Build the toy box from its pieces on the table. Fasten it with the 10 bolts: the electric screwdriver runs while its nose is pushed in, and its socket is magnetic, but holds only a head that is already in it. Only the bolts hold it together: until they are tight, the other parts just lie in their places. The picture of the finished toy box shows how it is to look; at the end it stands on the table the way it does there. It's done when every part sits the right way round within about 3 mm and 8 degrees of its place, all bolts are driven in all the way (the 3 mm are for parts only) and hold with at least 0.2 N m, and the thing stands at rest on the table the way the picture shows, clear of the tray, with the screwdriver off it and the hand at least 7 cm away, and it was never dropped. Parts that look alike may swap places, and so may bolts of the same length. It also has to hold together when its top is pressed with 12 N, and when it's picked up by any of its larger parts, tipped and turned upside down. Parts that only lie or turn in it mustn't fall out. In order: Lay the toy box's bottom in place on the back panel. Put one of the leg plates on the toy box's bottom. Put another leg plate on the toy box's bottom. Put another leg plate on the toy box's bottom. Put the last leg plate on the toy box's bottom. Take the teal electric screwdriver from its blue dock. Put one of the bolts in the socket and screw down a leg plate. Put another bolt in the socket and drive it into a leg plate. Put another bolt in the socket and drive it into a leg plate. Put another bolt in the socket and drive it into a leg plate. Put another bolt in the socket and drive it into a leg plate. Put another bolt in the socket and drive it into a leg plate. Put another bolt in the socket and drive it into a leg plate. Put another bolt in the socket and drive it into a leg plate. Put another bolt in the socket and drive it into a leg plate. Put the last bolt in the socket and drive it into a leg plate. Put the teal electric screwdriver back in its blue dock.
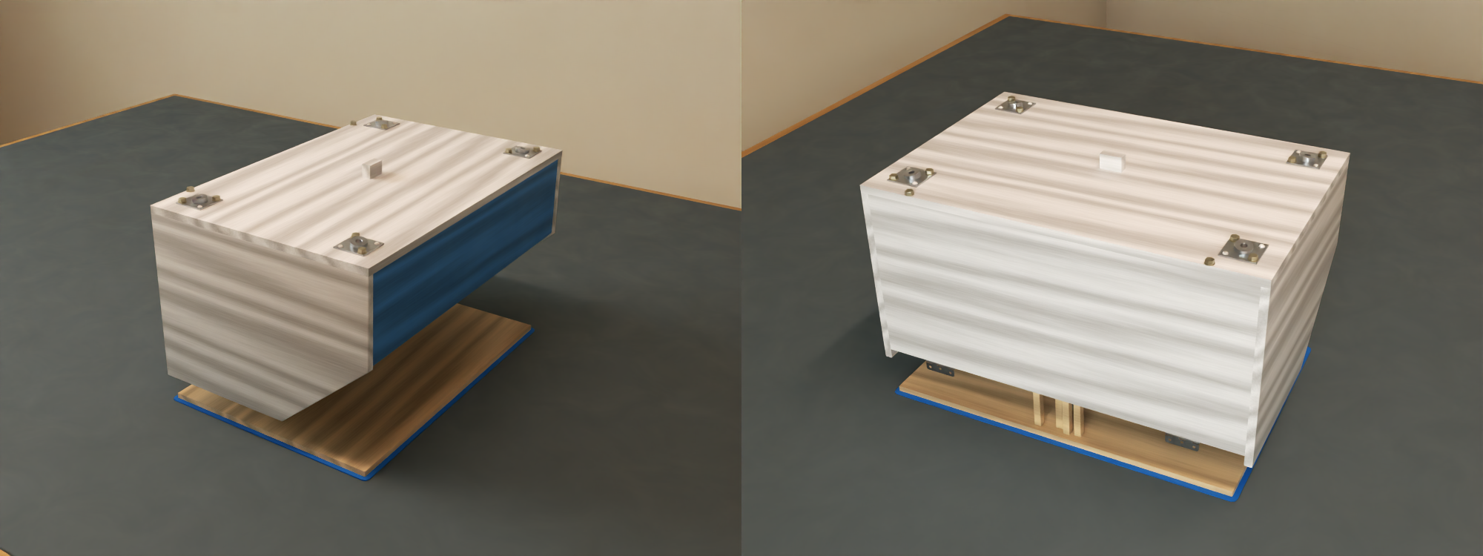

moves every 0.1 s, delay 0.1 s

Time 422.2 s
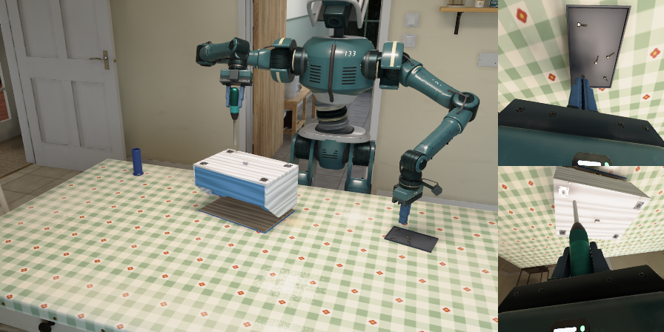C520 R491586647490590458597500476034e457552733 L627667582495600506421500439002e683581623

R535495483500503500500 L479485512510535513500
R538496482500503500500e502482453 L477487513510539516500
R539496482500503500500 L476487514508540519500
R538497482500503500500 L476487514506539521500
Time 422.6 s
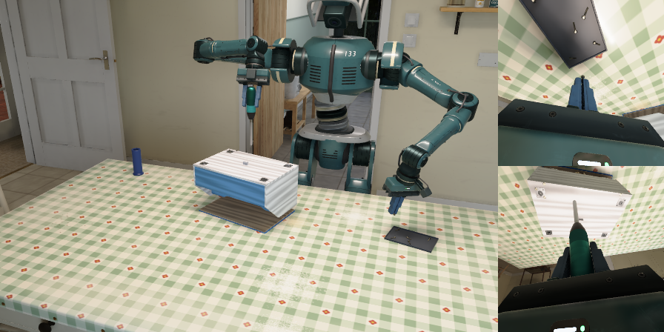C520 R506584640487590458596500471034e458545713 L617661587482595525402484488002e680582621

R537497482500503500500 L477487513505538523500
R537497481500503500500 L476487513504537525500
R538496481500503500500 L477487513502536527500
R539496482499503500500 L477487513501535529500
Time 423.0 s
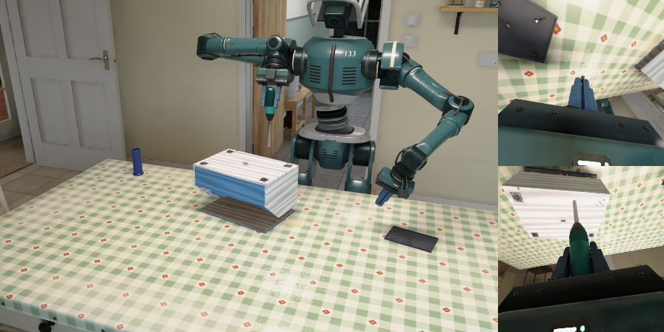C520 R522583632485590459594500467034e466539692 L606656593468584544421451537002e675586620

R540496483499503500500e528485458 L477487513500534531500
R539496483500503500500 L477486513498532532500
R538496482500503500500 L477485513497529534500
R538496482499503500500 L477485512496527535500
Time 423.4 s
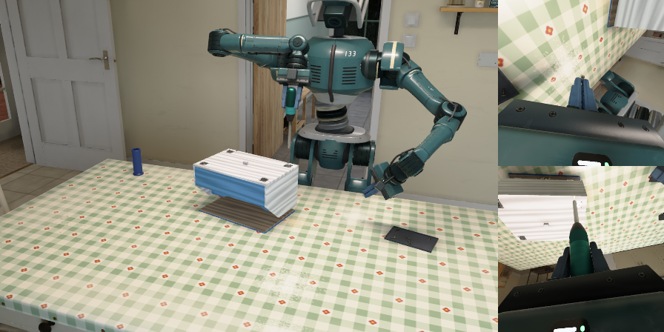C520 R539582624483590460592500462034e479534674 L596649599457567561476427564002e669591620

R538495481499503500500 L476486512495525537500
R538496481500503499500 L476486512494523538500
R538497482500503499500 L477485513494521539500
R536498483500502500500 L478485513493519540500
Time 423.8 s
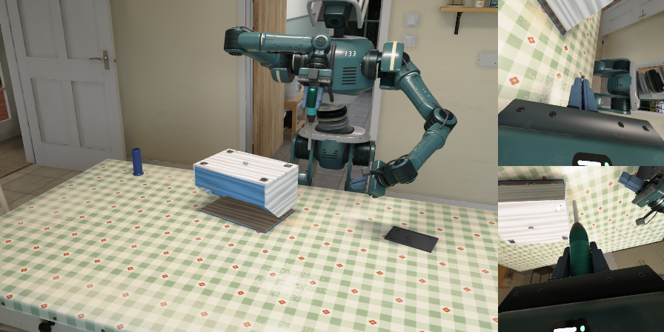C520 R556581616482590461590500457034e495532661 L586642605448546573539437567002e661597620

R534499484499502500500 L479485511492516540500
R529501485499502500500 L481483510493512538500
R524503487500502500500 L483481508494509533500
R519505490500502500500 L486482506495506527500
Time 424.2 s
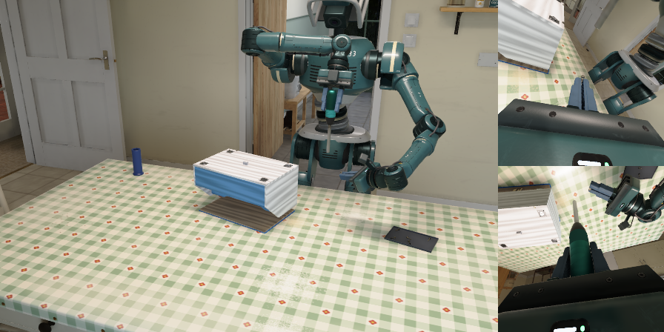C520 R569582609480590461589500454034e508532655 L578635609444524579576478561002e654602622

R515506493 L490482505496504521500
R510504495 L494486504497503514500
R506502497 L497491502498502508500
R503500499 L498496501499501504500
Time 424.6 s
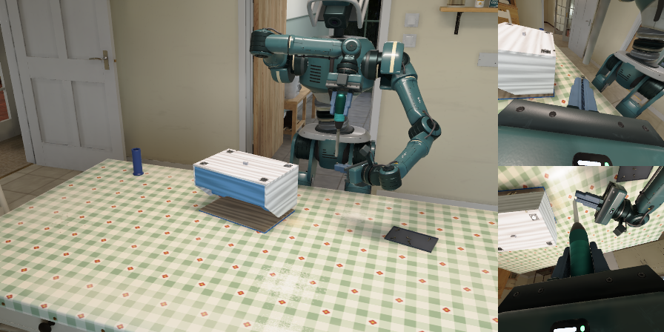C520 R574584607480590461589500453034e514533653 L575629611443514581582499558002e652604623

L499499500
hold
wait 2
R500499500500501500500
hold
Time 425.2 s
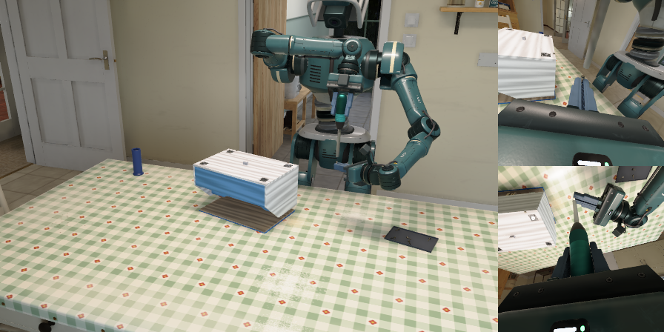C520 R574584607480590461588500453034e514533652 L575628611443514581582500557002e652604623

hold
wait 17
L500498500
L500496500
L500494500
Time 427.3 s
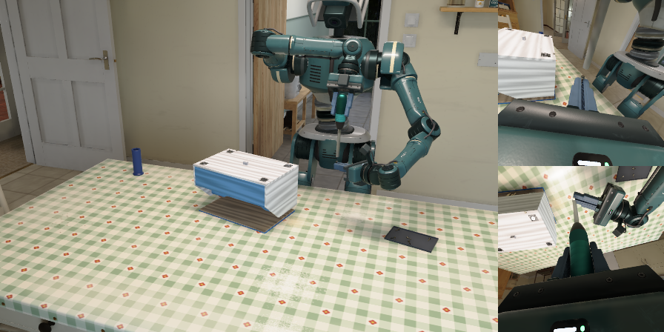C520 R574584607479590461588500453034e514533652 L575628611443514581582500557002e652603623

L500494500
L500494500
L501494500
L501495500
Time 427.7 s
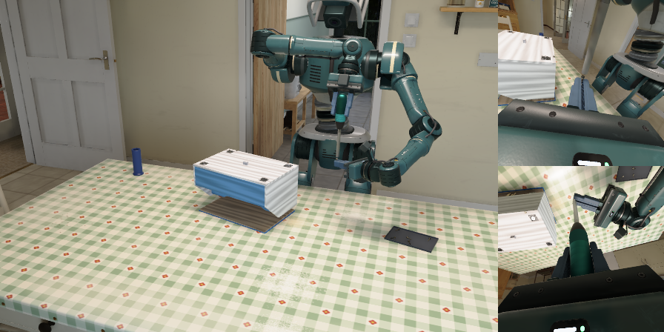C520 R574584607479590461588500453034e514533652 L575625611443514581582500557002e653603623

L500496500
hold
L500499500
L501499501
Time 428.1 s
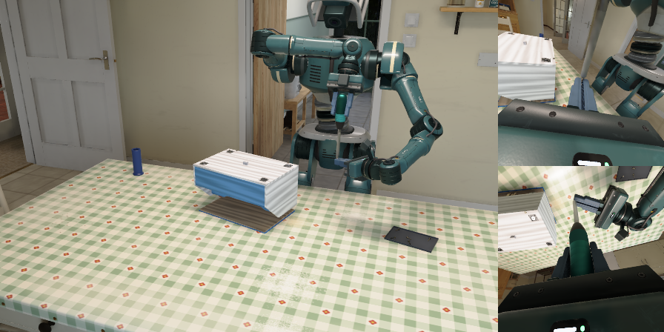C520 R574584607479590461588500453034e514533652 L575624611443514581582500557002e653603622

hold
L500499501
hold
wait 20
L500500500500500500514
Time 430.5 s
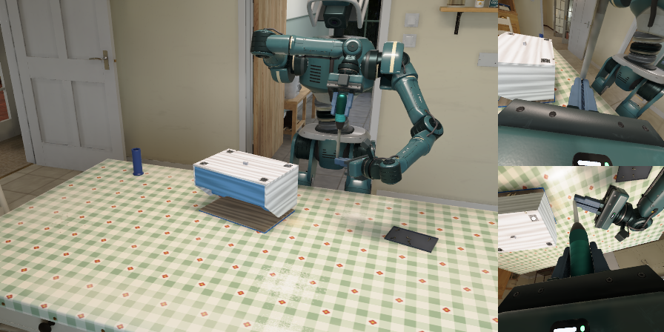C520 R574584607479590461588500453034e514533652 L575624611443514581582500557002e654603622

L499500500500500500508
hold
hold
hold
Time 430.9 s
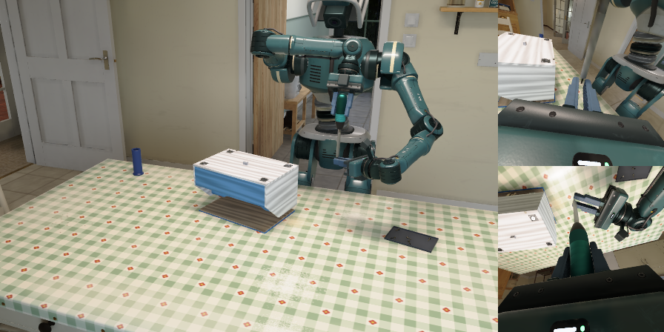C520 R574584607479590461588500453034e514533652 L575624611443514581582500557010e654603622

L501500499
L502499497
R500498501 L504499494500500499500
R499497502 L507499491
R493495504 L512502487499499495500
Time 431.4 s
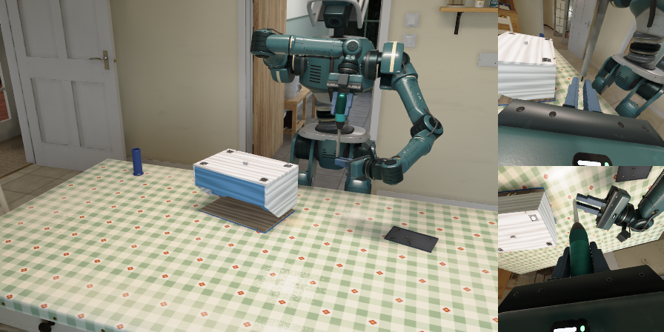C520 R574583607479590461588500453034e514533653 L577623608443514581582499557010e653602622

R486494505 L517506484499498490500
R475494506 L521510484499496483500
R465495507 L525513484498495478500
R457497507 L527516484498494474500
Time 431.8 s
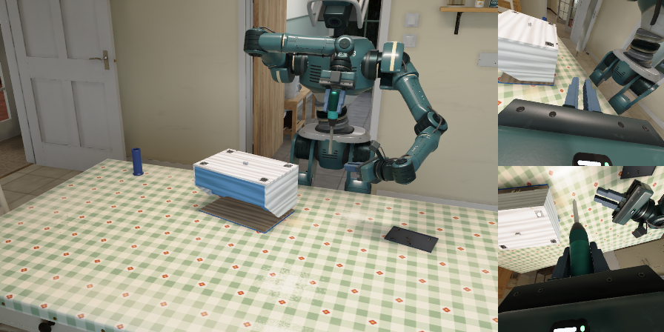C520 R564581610480590461588500453034e504532656 L585627602444529578577482562010e657597620

R452498508 L529519484498492471500
R450499508 L530521484497489470500
R450499507 L531520484496488471500
R450500507 L531520483495487472500
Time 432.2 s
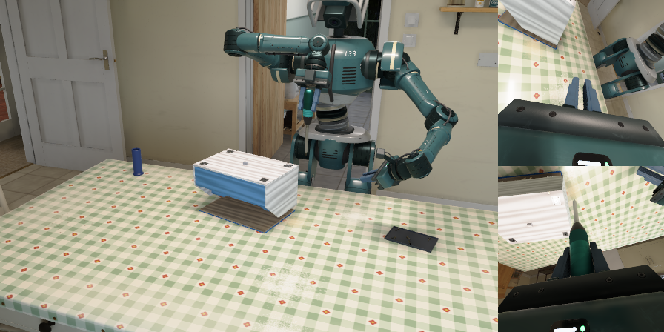C520 R542581613479590461588500453034e486534667 L598636595452554568553456573010e665591619

R449501507 L531520483495485473500
R449502507 L531520483494483474500
R450502506 L532520483494482475500
R450501506 L532519482493481476500
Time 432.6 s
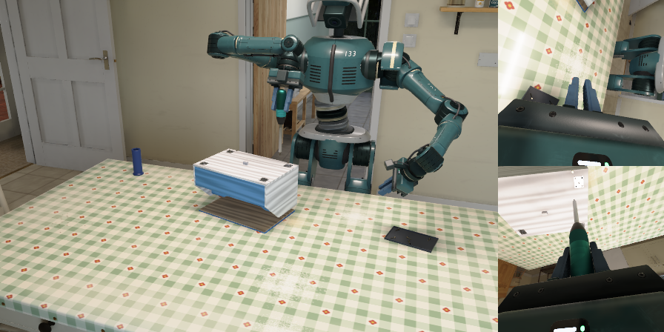C520 R521582615479590461588500453034e472538681 L611645587462576553514448584010e673587619

R449500507 L531519482492480477500
R450499507 L530519482491479478500
R452499507e484506535 L531518481490478480500
R453499506 L532518481490477481500
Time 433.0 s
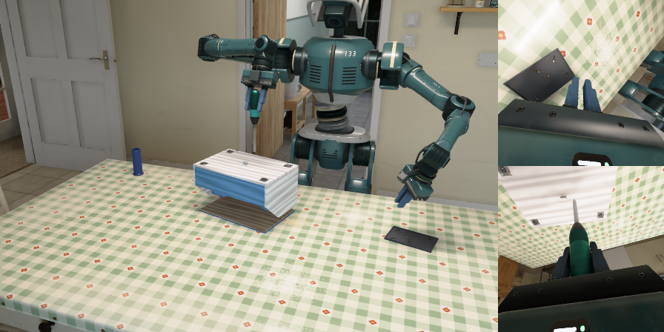C520 R499582618479590461588500453034e463542697 L624654579477592532471462588010e679584621

R453499507 L531517482489477483500
R451499506 L527517483489479486500
R451500505 L525518485490481488500
R454501505 L522519488491484490500
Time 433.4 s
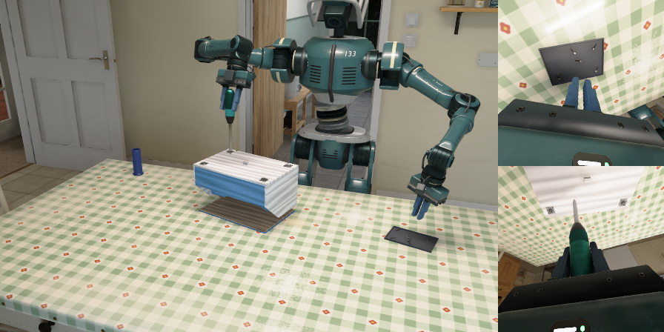C520 R478582621479590461588500453034e459546709 L636662571491599513439484577010e683583624

R458503505 L519519490492486492500
R464505505 L514519493493489494500
R469508505 L509520494495492496500
R476511504 L505519496497495497500
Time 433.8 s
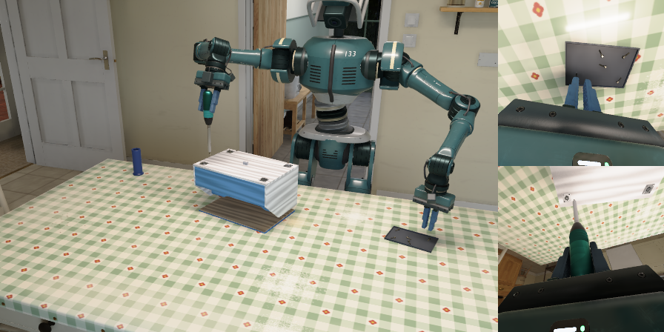C520 R462585623479590461588500453034e457549716 L643670568499600502425498566010e683585625

R482513503 L503517498498498498500
R489512502 L502513499
R495509501 L501508500
R499503500 L500504500
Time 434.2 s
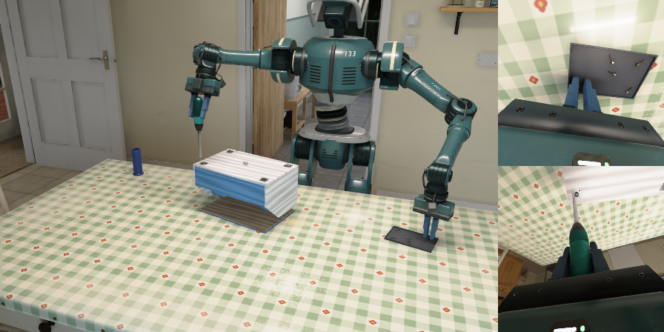C520 R456590623479590461588500453034e457551718 L644676567501600500424500565010e681588625

R500500500
hold
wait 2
L500500500500499500500
hold
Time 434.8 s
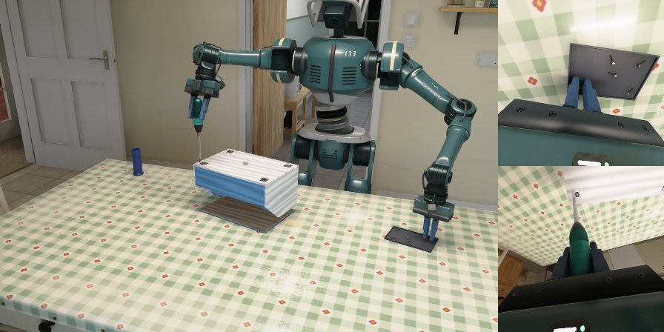C520 R456591623479590461588500453034e457551718 L644676567501600500424500565010e681588625

hold
hold
hold
hold
hold
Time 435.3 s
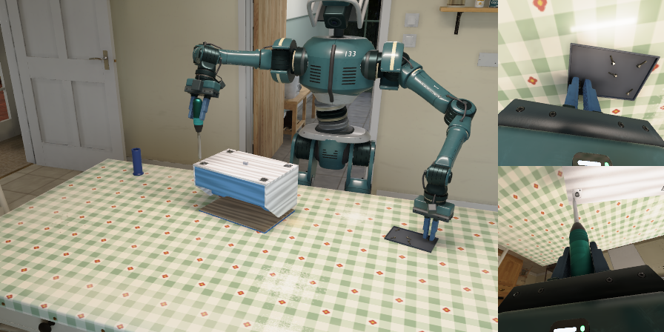C520 R456591623479590461588500453034e457551718 L644676567501600500424500564010e681588625

hold
hold
hold
hold
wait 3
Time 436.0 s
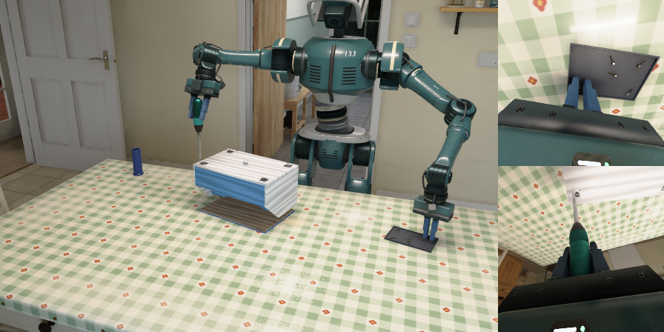C520 R456591623479590461588500453034e457551718 L644676567501600500424500564010e681588625

hold
hold
hold
hold
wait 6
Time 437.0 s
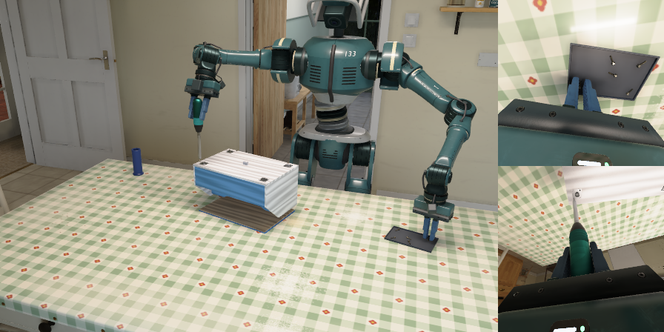C520 R456591623479590461588500453034e457551718 L644676567501600500424500564010e681588625

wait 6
R500500501
R500501500
R500502500
R501502500
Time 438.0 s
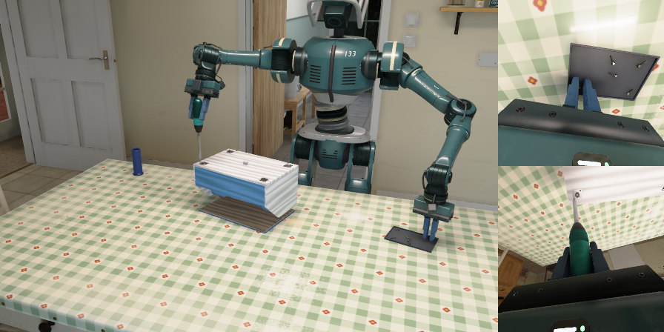C520 R456591623479590461588500453034e457551718 L644676567501600500424500564010e681588625

R501502501
R500501502
R499500501499500499500
R500500499e500496500
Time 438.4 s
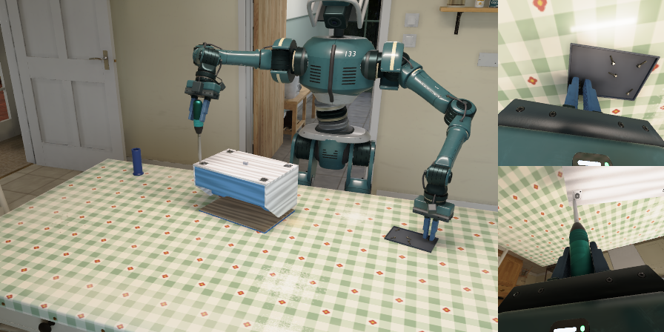C520 R456592624479590461588500453034e457552719 L644676567501600500424500564010e681588625

hold
R501500500
R501501501
R500501501
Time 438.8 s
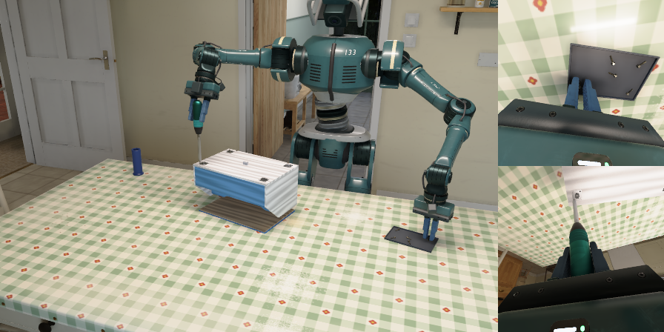C520 R456593623479590461588500453034e457551719 L644676567501600500424500564010e680588625

R500502500 L501499500
R501502500
R501503500
R501503500
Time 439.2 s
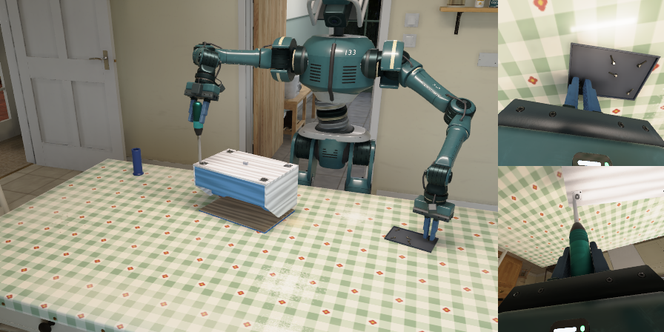C520 R456594624479590461588500453034e457551719 L644676567501600500424500564010e680587625

R501503500
R500499500
hold
hold
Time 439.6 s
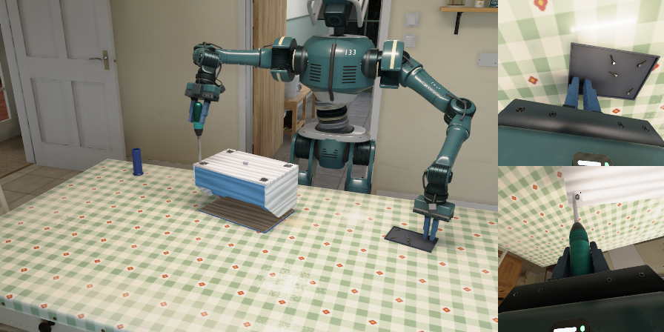C520 R456594624479590461588500453034e457551719 L644676567501600500424500564010e680587625

hold
hold
hold
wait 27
R501501500 L500501500
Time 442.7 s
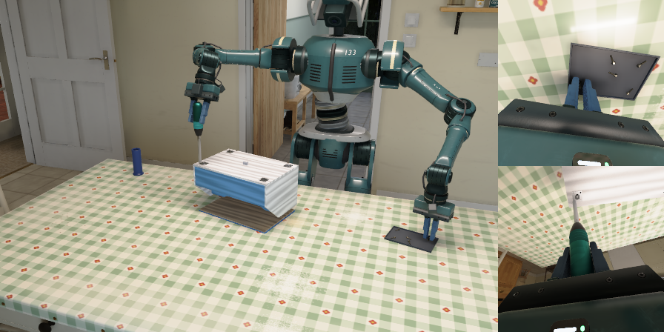C520 R456594624480590461588500453034e457551719 L644676567501600500424500564010e680587625

R501504500 L500503500
R501505500 L500506500
R500506500 L500507500
R500506500 L500505500
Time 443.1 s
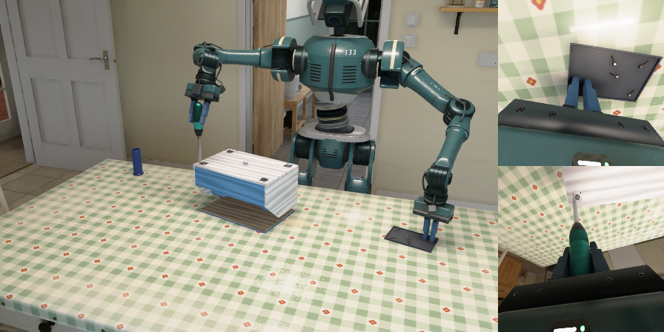C520 R456595624479590461588500453034e457551719 L644678567501600500424500564010e679588625

R500506500 L500503499
R500506500 L499502499
hold
R501506499 L499501499500500500497
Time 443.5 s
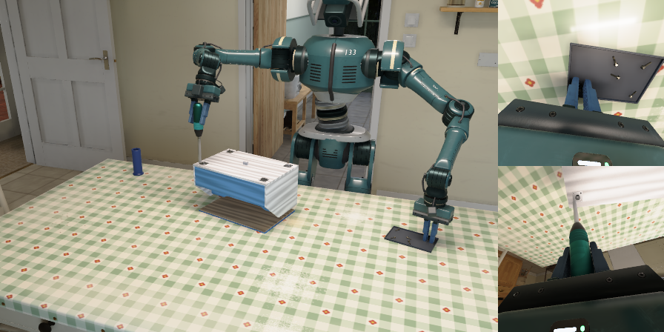C520 R456595624479589461588500453034e457551719 L644679567501600500424500564010e679589624

hold
R500506499 L500501500500500500497
hold
hold
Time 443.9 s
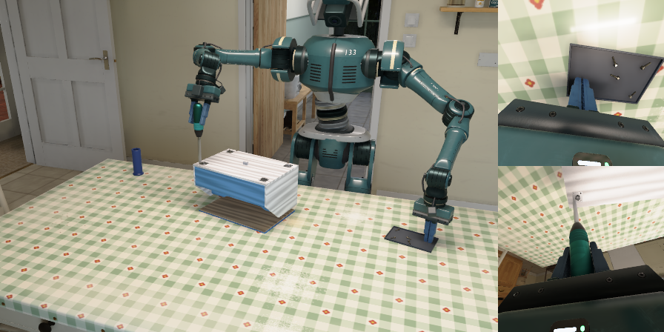C520 R456595624479590461588500453034e457552719 L644679567500600500424500564002e679589624

hold
hold
L500501500500500500507
hold
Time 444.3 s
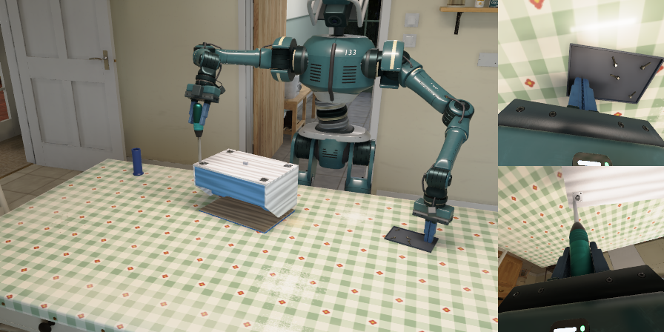C520 R456595624479590461588500453034e457552719 L644679567500600500424500564002e679589625

hold
R500506499
hold
hold
